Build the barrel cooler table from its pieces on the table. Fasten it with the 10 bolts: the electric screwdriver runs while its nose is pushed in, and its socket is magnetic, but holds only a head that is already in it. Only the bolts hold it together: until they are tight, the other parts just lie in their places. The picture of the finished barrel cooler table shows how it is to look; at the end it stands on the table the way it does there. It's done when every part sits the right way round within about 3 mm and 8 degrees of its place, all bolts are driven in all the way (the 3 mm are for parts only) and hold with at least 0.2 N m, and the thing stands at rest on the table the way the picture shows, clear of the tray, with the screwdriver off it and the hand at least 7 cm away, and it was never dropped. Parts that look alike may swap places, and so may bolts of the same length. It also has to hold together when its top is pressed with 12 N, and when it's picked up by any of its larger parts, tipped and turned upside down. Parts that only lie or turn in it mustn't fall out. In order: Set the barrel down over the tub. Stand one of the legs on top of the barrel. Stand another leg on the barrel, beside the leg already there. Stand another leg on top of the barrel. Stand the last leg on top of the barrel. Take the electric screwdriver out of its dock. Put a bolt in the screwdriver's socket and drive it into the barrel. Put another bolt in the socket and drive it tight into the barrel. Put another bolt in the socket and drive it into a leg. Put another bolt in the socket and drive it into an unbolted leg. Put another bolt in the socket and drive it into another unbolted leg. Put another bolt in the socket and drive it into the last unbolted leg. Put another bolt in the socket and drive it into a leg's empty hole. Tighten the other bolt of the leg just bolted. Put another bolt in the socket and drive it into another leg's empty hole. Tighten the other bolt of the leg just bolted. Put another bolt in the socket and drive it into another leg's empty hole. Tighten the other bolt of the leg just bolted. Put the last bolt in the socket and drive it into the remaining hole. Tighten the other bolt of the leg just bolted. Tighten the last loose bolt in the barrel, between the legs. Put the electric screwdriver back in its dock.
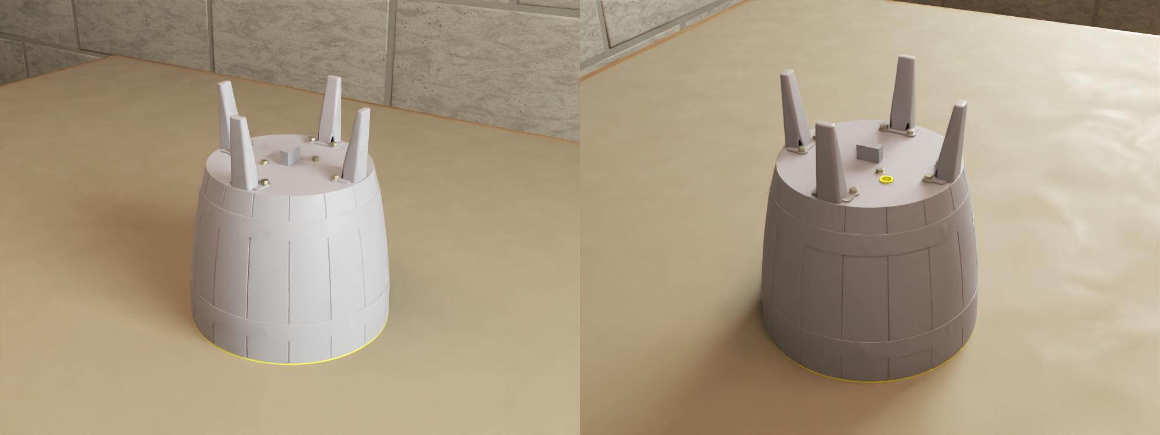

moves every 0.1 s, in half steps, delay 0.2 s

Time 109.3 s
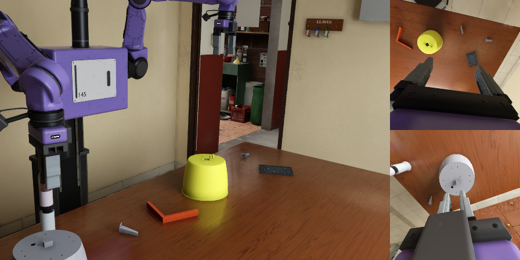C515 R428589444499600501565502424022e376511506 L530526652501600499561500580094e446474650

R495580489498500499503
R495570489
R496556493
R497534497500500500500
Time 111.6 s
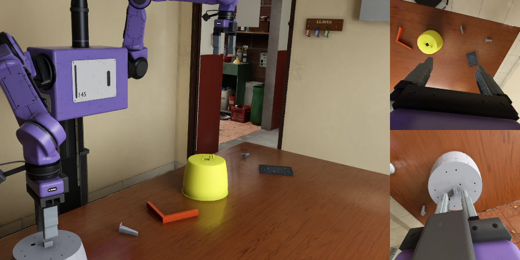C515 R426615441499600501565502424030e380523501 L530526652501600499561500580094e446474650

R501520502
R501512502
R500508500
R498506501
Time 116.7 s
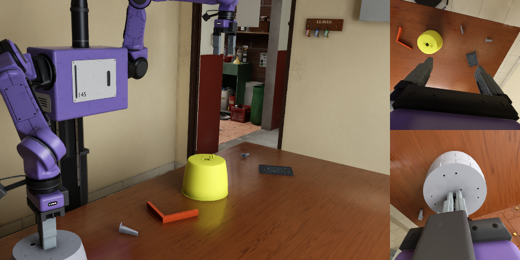C515 R426621441499600501565501424007e381527501 L530526652501600499561500580094e446474650

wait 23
R500492500
R498482501
R500468500
R498458501
R500452500
R498452501
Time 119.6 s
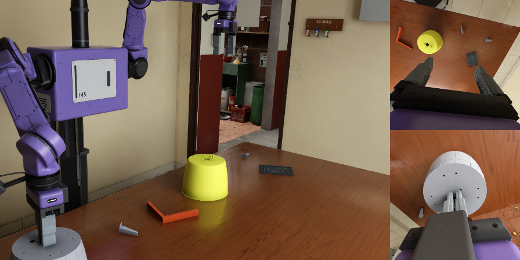C515 R426619441499600501565501424007e381526501 L530526652501600499561500580094e446474650

R500452500
R500452500
R500452500
R500450500
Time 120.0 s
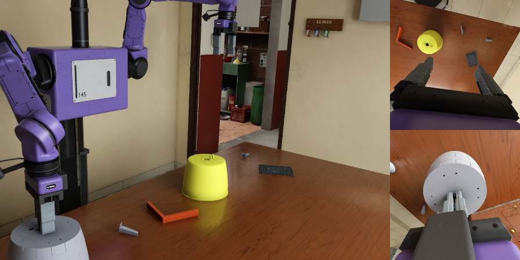C515 R426611440499600501565501424007e379522502 L530526652501600499561500580094e446474650

R500450500
R502450499
R502450499
R501450498
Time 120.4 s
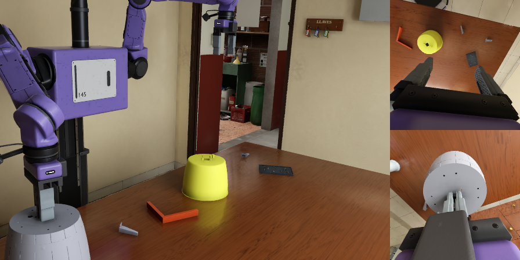C515 R426604440499600501565501424007e378518503 L530526652501600499561500580094e446474650

R500450500
R500450500
R501450502
R503450505
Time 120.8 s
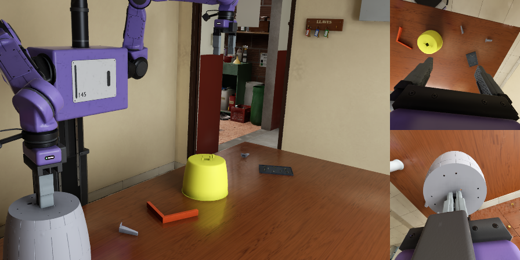C515 R426596440499600501565501424007e377515504 L530526652501600499561500580094e446474650

R504448509
R506448515
R507448519
R508452523e488476511
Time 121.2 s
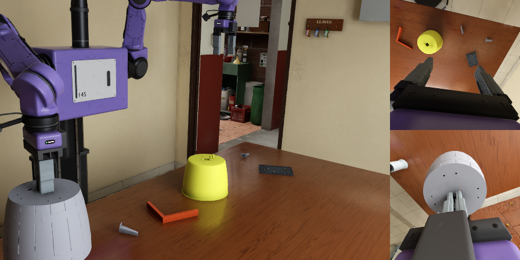C515 R427588441499600501565501424007e377512505 L530526652501600499561500580094e446474650

R510460522
R509468520
R507480513
hold
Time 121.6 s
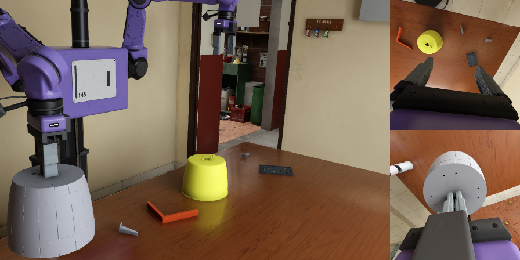C515 R428581444499600501565501424007e375508507 L530526652501600499561500580094e446474650

hold
hold
hold
hold
hold
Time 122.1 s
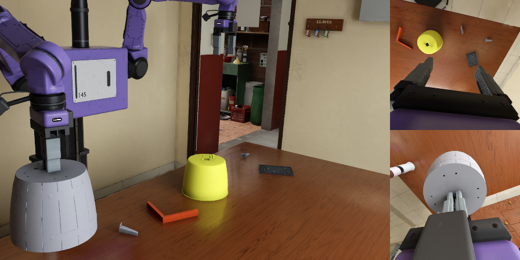C515 R429579445499600501565501424007e375507508 L530526652501600499561500580094e446474650

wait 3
B500500501
R505498503 L499500504 B500500505
R516498506500498500500 L498500515500498500500 B500500514
R536498511500494500500 L495500530500494500500e496498499 B500500525
R556498518498490501500 L492500548500490500500 B500500535
R569496526498488501500 L490502556500488500500e495500495 B500500543
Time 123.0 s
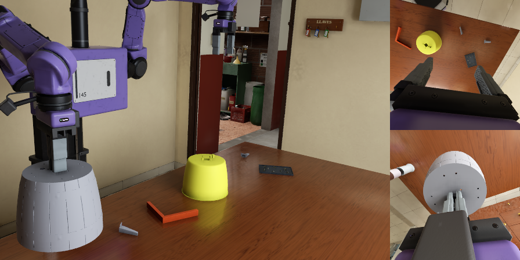C515 R434579446499600501567501426007e377507508 L529526656502600500558499581094e446474651

R572498529498488501500 L487502559500488500500 B500500552
R568498530500490500500 L482500556500490500500e497502497 B500500560
R562498531500490500500 L478498551500490500500 B500500567
R554498533500490500500 L477500545500490500500e499500496 B500500572
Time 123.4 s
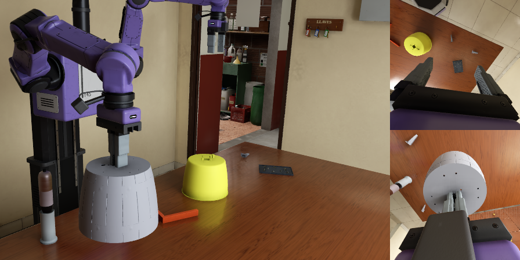C515 R467579459499600500580501440007e398509509 L522526683502600500542500591094e442474657

R548498533500492500500 L478500541500492500500 B500500577
R539498531500492500500 L478500535500492500500 B500500581
R532498529500494500500 L478500528e500500500 B500500584
R523498525 L481500522500494500500 B500500586
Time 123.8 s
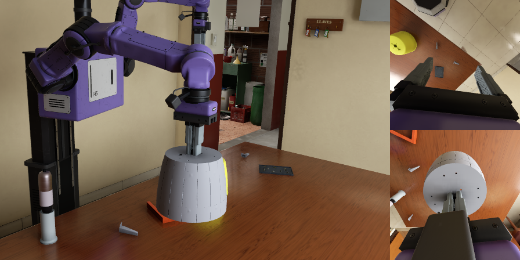C515 R509579486498600500593502463007e429512518 L503526716502600500517500599094e434474668

R516496521499496498500 L483500515 B500500586
R509498512 L488500509 B500500586
R503498505 L493500504 B500500584
R497498497 L499498498 B500500581
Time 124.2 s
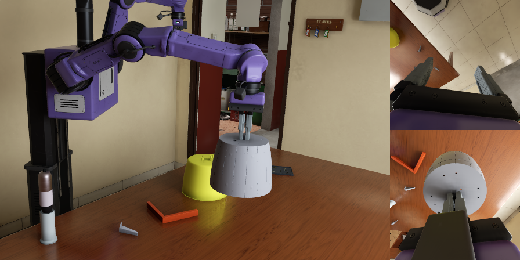C515 R543579525498600500599502489007e457514535 L475526745502600500490500599094e423474679

R493498487500502500500 L507498494500502500500 B500500576
R488498478500504500500 L516498490 B500500571
R488500468500506500500 L522500488500506500500 B500500564
R485500458500506500500 L529500486500506500500 B500500557
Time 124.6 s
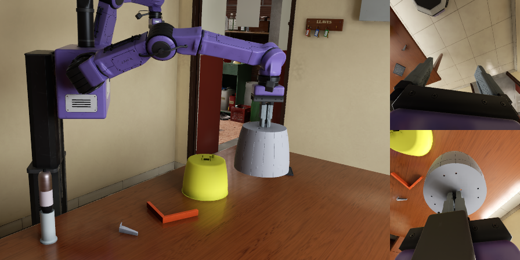C515 R563579567499600499599501514007e480513558 L444526764502600501466500594094e407474687

R485498450500508500500 L535500485500508500500e502500501 B500500549
R483498444500508500500 L541498483500508500500 B500500541
R484498438500510500500 L545498484500510500500 B500500532
R482500432500510500500 L549498483500510500500e501500502 B500500522
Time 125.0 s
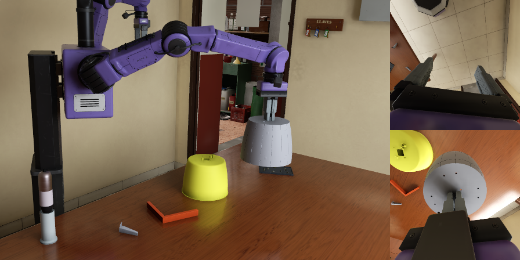C515 R569579585499600499597501524007e487512567 L430526769501600501456500590094e401474690

R483500428500512500500 L555500482500512500500 B500500512
R482500424500512500500 L557500479500512500500e499500504
R483498428500510500500 L553498480500510500500
R485498442500508500500 L544498485500508500500
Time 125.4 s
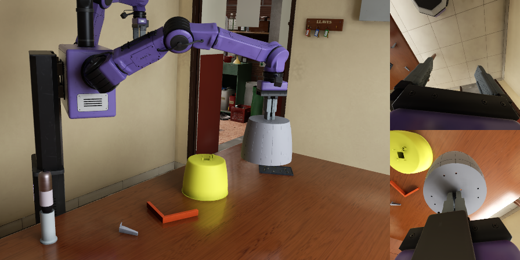C515 R568579585499600499597501524007e488509567 L430526769501600501456500590094e397474691

R488498462500506500500 L529500491500506500500e497500503
hold
hold
R498498499
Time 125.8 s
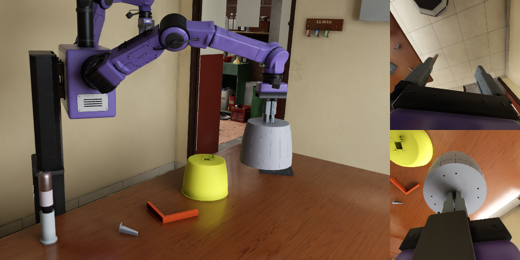C515 R566579576499600499598501519007e485506561 L437526766501600501461500592094e398474692

R500498500
hold
hold
hold
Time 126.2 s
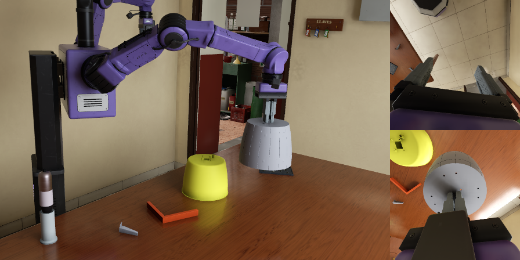C515 R566579575499600499598501518007e485506560 L437526766501600501461500592094e397474692

hold
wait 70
R504498499504502499500
R510498499510504497500
R516498500515508496500
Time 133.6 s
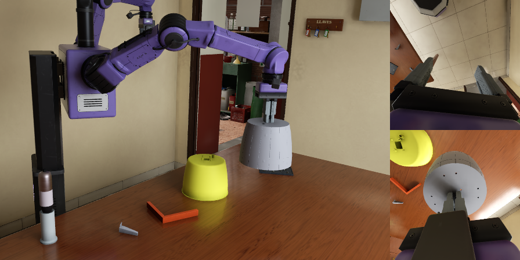C515 R566579575499600499598501519007e485506560 L437526766501600501461500592094e397474692

R525498500521510494500
R531498500527514491500
R538498503532516489500
R542496503538518488500
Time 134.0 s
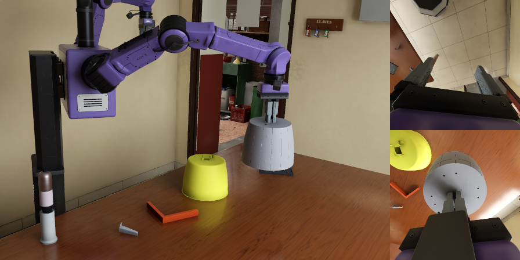C515 R568579576501600506599498515007e486508559 L437526766501600501461500592094e397474692

R546496502540518487500
R549494500542520487500
R551496499544520486500
R549494498545522488500
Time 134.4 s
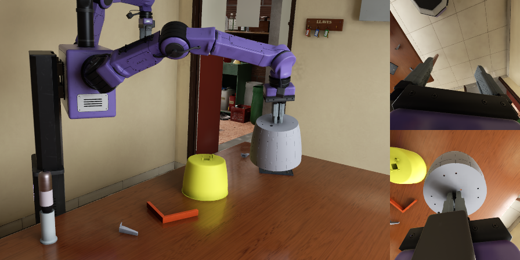C515 R576579577509596527599490504007e487515553 L437526766501600501461500592094e397474692

R548494500545524488500
R546492501543524489500
R543494499543526489500
R539492500541528491500
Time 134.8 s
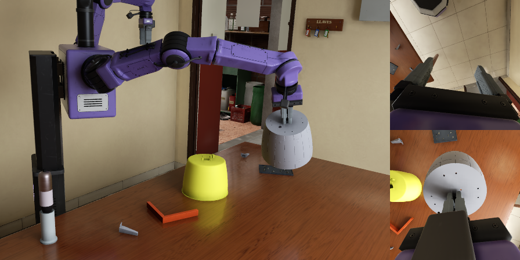C515 R583578577518587546598485491007e488520551 L437526766501600501461500592094e397474692

R537492501542530493500
R535490499540530494500
R533490500540530496500
R531490498538532496500
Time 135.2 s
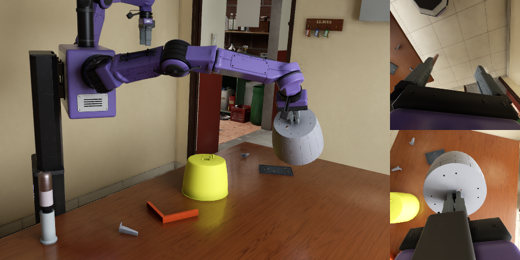C515 R590577577532572562594484470007e488527547 L437526766501600501461500592094e397474692

R531490498538532496500
R529492499539534498500
R527492499539534498500
R523494500537534501500
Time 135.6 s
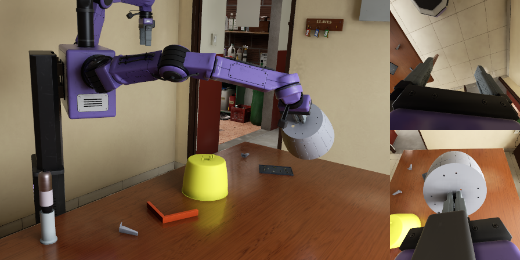C515 R595575577543559568588490453007e487529544 L437526766501600501461500592094e397474692

R520492499535534501500
R516492500536536503500
R514492498534536505500
R510494497533538506500
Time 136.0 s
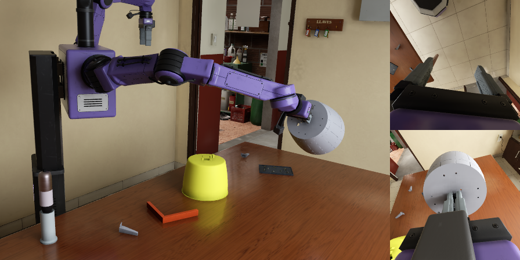C515 R600574577557544570577501437007e485531539 L437526766501600501461500592094e397474692

R508494498533538508500
R506496498531538508500
R502496499532536510500
R500496500530536511500
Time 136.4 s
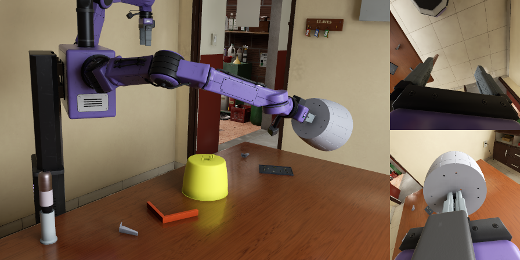C515 R602573577570534564562516423007e482532535 L437526766501600501461500592094e397474692

R498498499530538513500
R496498501530538513500
R494498500529538515500
R490498501527538516500
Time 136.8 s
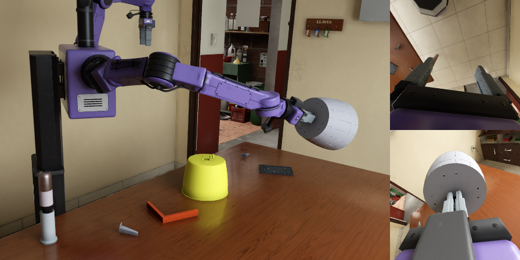C515 R603573577580528553544533416007e479533531 L437526766501600501461500592094e397474692

R486498502525538518500
R482500503526538520500
R478502504526536520500
R476502504524536523500
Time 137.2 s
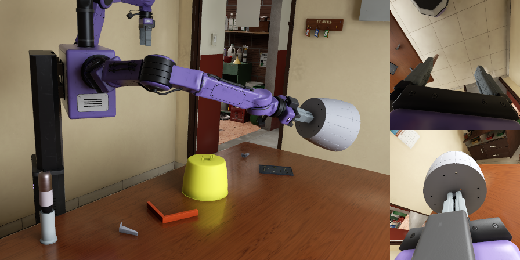C515 R602573576588528539522549416007e476534528 L437526766501600501461500592094e397474692

R474504505523536523500
R472504505523536525500
R469504508523536525500
R465504509522536527500
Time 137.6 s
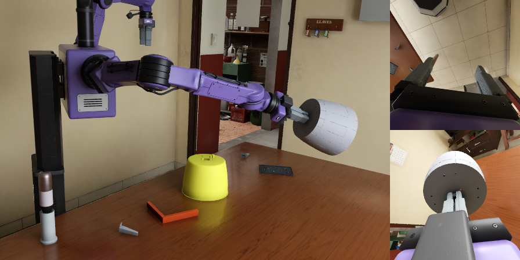C515 R598574577590535525497562421007e475534526 L437526766501600501461500592094e397474692

R461502510520534528500
R457504509518534530500e503488505
R453504510518532530500
R449506511519532532500
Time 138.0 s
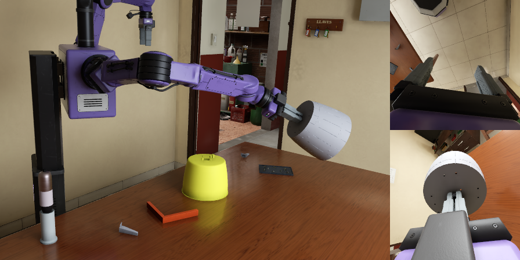C515 R593575578588546511473568432007e475531527 L437526766501600501461500592094e397474692

R445506512517532535500
R444506515517530535500
R440504516516530537500
R436504517516530537500
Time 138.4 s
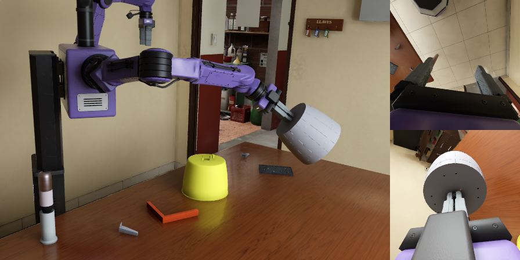C515 R585576579579561501449568447007e475529528 L437526766501600501461500592094e397474692

R432502518514528538500
R428504519514528538500
R425506522513526540500
R421506523513526540500
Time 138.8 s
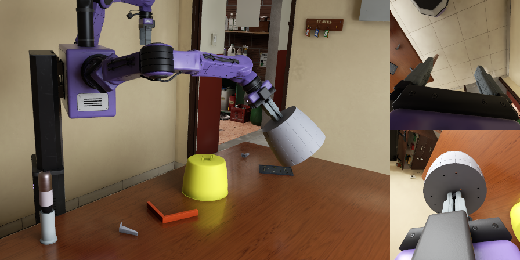C515 R575577582565576495428559463007e476525530 L437526766501600501461500592094e397474692

R419506523513524542500
R415504524513522542500
R413504525511522543500
R414502527511520543500
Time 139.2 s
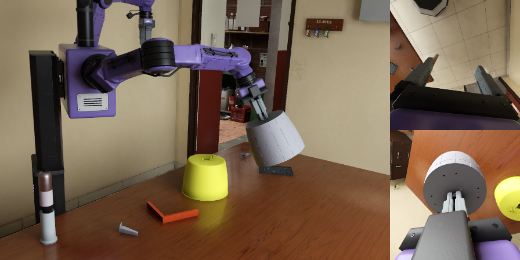C515 R563578585545589493412543478007e476522531 L437526766501600501461500592094e397474692

R418502527511518541500
R424500526510516537500
R426500524509516533500
R426500525508514529500
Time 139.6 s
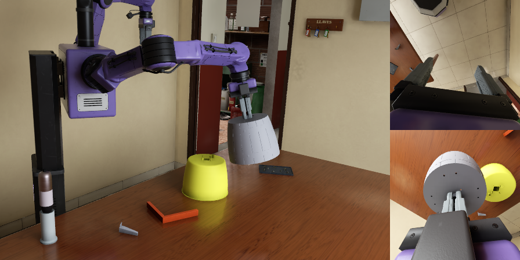C515 R547579590520598496402520492007e477520533 L437526766501600501461500592094e397474692

R423502528506510523500
R422502535504506515500
R421502537503504510500
R421502539
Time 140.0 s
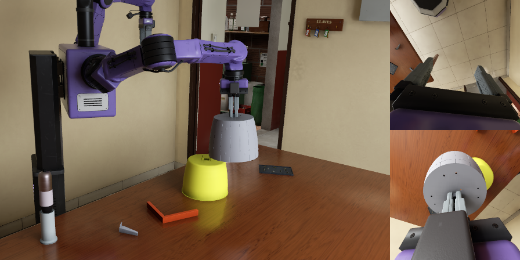C515 R535579594504600499400504500007e476520532 L437526766501600501461500592094e397474692

R421502539
R429512537
R438526533
R457540524
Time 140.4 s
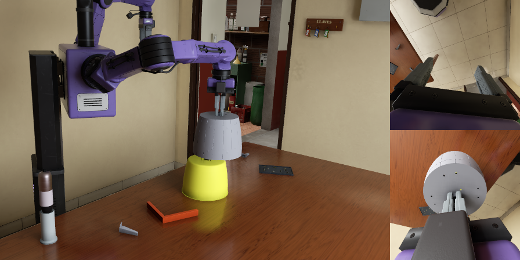C515 R524580599502600500400502501007e475521531 L437526766501600501461500592094e397474692

R475550515
R491548506
R498544501
R500532500
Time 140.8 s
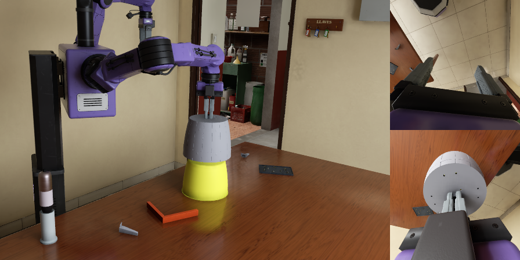C515 R516585604502600500400502502007e475522530 L437526766501600501461500592094e397474692

R500524500
R501516502
R501514502
hold
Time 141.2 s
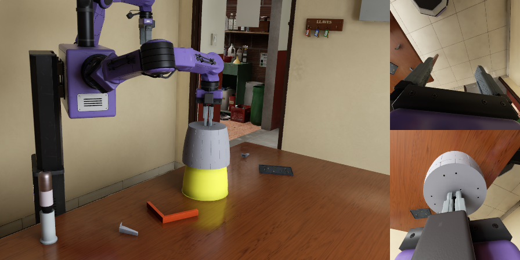C515 R516591604502600500400502501007e476524531 L437526766501600501461500592094e397474692

R500504500
hold
hold
hold
